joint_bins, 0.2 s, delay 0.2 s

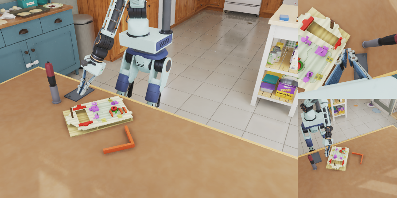R joints -34 43 -23 110 -39 16 38, 580 28 100, 37 -33 -87, 21 -88 42, 6. Torso joints 368. Base. Camera 1338 923 773, -71 -46 -54, -54 84 0

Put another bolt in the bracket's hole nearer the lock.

135 126 133 129 142 120 139 13 128 128 128 128
